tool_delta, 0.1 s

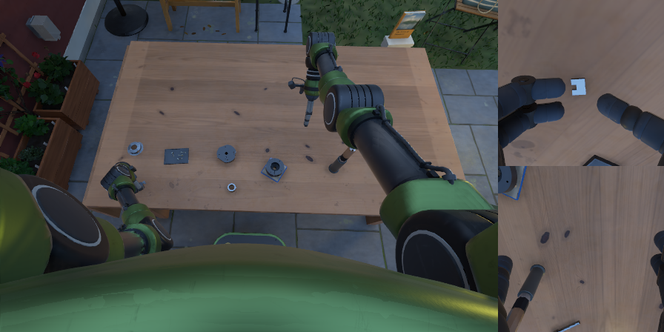R 221 787 554, 0 100 0, 3 0 100, 126, tips 0 -75 146, 12 74 147, -12 74 147. L -492 1007 314, 0 100 0, -52 0 85, 26, tips 0 22 130, 12 -21 130, -12 -21 130. Base. Camera 1045, 0 93 36, 100 0 0

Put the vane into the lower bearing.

L500500505500500500501t500500500i500500500m500500500 B500500500
